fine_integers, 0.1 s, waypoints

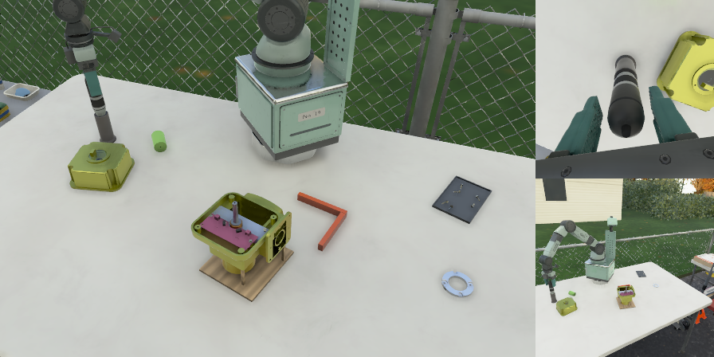R 469 -242 181, -1 0 -100, 0 100 0, 56. Camera 514 995 810, -32 -69 -65, -91 42 0
46901,-24245,18082,37,-31304,44,5621

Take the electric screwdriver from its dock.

46946,-24183,16841,19,-31429,-28,5621
